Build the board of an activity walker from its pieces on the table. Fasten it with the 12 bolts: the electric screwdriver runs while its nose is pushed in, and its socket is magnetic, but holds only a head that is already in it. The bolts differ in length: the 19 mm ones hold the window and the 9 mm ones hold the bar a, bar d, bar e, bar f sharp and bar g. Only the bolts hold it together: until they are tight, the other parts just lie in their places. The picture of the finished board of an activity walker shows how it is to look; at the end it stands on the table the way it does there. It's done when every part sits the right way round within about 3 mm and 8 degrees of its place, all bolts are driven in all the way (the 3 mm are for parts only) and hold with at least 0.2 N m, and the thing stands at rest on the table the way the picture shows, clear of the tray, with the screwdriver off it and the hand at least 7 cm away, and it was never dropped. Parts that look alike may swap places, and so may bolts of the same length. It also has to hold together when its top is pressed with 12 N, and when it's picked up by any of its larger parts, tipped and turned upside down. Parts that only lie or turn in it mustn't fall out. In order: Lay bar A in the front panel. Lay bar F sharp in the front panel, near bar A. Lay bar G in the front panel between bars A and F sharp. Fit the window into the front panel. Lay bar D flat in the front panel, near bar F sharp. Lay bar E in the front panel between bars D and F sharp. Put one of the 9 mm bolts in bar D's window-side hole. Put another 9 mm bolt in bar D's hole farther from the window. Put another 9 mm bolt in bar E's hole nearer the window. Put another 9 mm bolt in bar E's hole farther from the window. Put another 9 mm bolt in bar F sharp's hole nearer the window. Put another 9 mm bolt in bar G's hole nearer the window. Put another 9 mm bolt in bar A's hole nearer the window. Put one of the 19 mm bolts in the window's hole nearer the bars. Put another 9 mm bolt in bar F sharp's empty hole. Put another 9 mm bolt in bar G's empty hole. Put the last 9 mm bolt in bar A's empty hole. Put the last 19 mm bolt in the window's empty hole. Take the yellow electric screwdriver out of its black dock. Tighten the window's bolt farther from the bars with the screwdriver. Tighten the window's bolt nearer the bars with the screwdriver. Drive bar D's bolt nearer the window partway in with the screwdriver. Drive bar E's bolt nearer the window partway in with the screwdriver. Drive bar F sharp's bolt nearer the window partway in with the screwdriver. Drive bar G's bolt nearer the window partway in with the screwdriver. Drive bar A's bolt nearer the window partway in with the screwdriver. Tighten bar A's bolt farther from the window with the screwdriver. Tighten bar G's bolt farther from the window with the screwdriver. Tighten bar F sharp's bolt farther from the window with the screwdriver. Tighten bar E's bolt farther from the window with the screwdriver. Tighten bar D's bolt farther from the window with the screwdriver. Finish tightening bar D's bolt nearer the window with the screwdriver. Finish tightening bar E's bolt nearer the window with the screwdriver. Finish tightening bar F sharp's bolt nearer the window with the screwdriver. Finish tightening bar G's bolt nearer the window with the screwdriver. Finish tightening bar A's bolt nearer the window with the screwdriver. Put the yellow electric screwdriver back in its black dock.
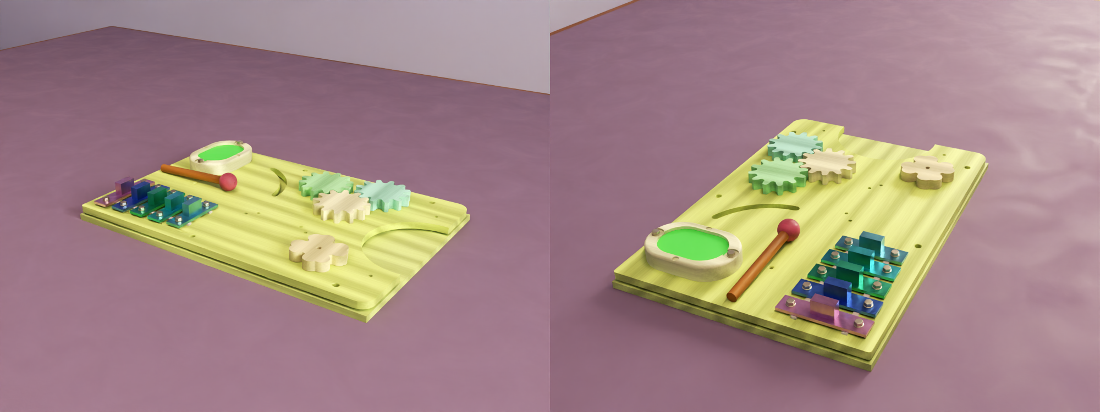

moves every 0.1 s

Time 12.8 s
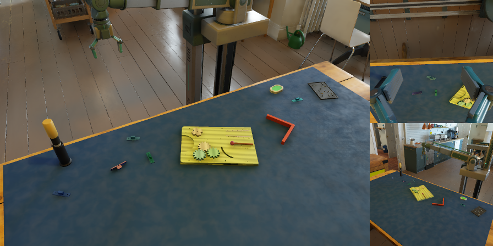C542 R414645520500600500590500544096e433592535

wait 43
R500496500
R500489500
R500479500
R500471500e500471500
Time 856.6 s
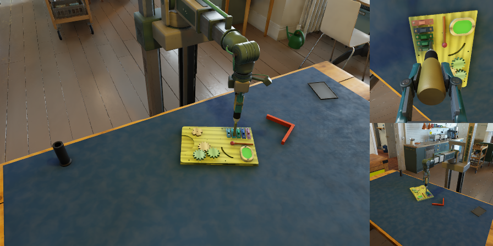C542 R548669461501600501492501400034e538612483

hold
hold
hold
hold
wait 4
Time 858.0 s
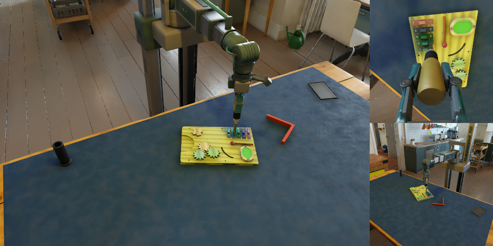C542 R548669461501600501493501400034e538612483

R500505500500486500500
R500504499500480500500
R500504499500479500500
R501504499500478500500
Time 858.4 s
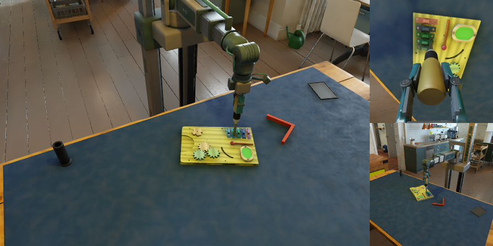C542 R548670460501600501514501401034e538613483

R501503499500478500500
R501503499500478500500
R501503499500478500500
R501503499500478500500
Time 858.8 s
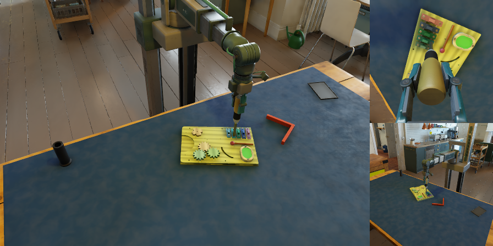C542 R548670460501600501539501408034e539613482

R501504500500478500500
R501504500500478500500
R501503500500479500500
R501503499500479500500
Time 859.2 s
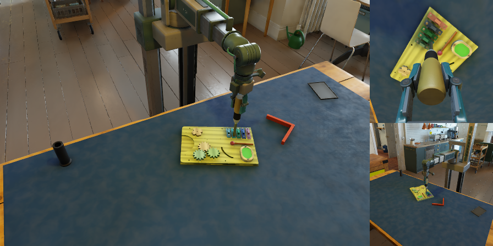C542 R548670460500600501560501420034e539613482

R501502499500480500500
R501500499500485500500
R500497500
hold
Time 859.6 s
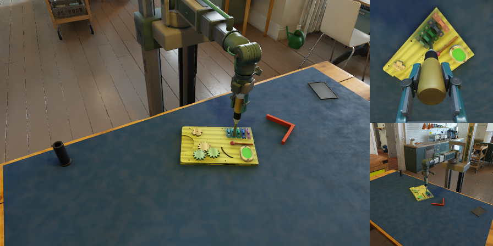C542 R548669460500600501572501431034e540612482

R500499500
hold
hold
hold
hold
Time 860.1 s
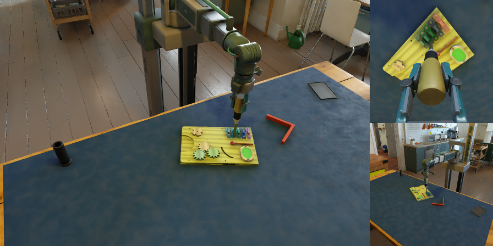C542 R548669460500600501572501431034e539612482

hold
hold
hold
hold
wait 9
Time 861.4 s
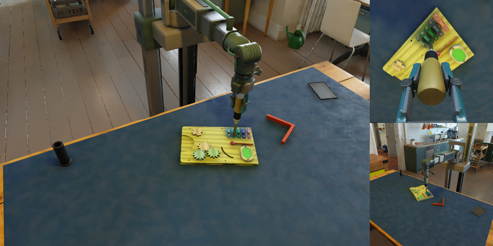C542 R549669460500600501572501431034e540612482

hold
hold
hold
hold
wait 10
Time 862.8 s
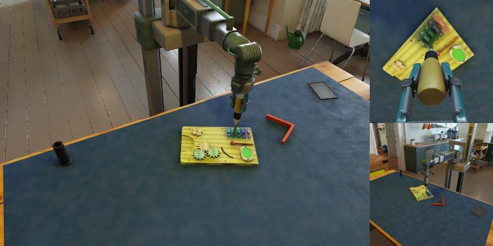C542 R549669460500600501572501431034e540612482

hold
hold
hold
hold
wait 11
